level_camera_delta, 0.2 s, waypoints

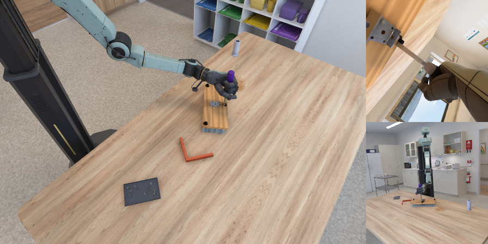R 236 752 756, 40 7 -91, 91 3 40, 0, tips 44 75 123, 27 49 78, 7 48 78, -13 45 71. Base. Camera 945, 0 78 63, 100 0 0

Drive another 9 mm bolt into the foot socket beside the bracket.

R499503499498501499500t500502499i501508493m500508495r500503495
